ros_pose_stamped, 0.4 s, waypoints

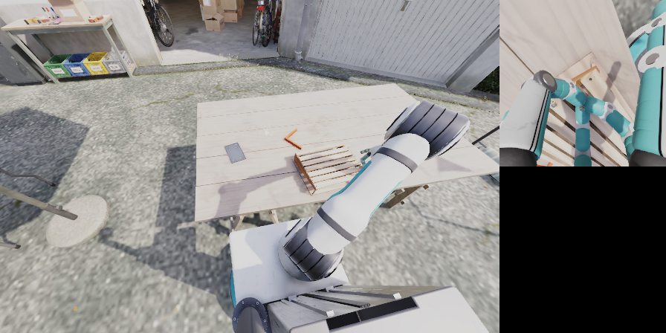R 385 -526 865, -1 1 -100, -8 100 1, 0, tips 0 -8 131, 104 -34 137, 5 6 132, -5 7 132, -97 -32 141. Base. Head -11 55. Camera 13 170 1573, 57 -11 -82, -18 -98 0
pose: {position: {x: 0.3852, y: -0.5262, z: 0.8651}, orientation: {x: 0.041, y: -0.999, z: -0.005, w: 0.003}}
gripper: {position: 0.0002}
thumb: {thumb_x: 0.0000, thumb_y: -0.0077, thumb_z: 0.1313}
index: {index_x: 0.1036, index_y: -0.0337, index_z: 0.1373}
middle: {middle_x: 0.0054, middle_y: 0.0061, middle_z: 0.1316}
ring: {ring_x: -0.0049, ring_y: 0.0069, ring_z: 0.1321}
little: {little_x: -0.0971, little_y: -0.0320, little_z: 0.1412}
base: {forward: 0.0000, left: 0.0000, turn_left: 0.000}
head: {pan: -0.185, tilt: 0.954}

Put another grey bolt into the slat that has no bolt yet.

pose: {position: {x: 0.3711, y: -0.5277, z: 0.8422}, orientation: {x: 0.036, y: -0.999, z: -0.001, w: 0.004}}
gripper: {position: 0.0003}
thumb: {thumb_x: 0.0000, thumb_y: -0.0063, thumb_z: 0.1304}
index: {index_x: 0.1033, index_y: -0.0334, index_z: 0.1374}
middle: {middle_x: 0.0043, middle_y: 0.0060, middle_z: 0.1307}
ring: {ring_x: -0.0043, ring_y: 0.0060, ring_z: 0.1315}
little: {little_x: -0.0970, little_y: -0.0320, little_z: 0.1413}
base: {forward: 0.0000, left: 0.0001, turn_left: 0.000}
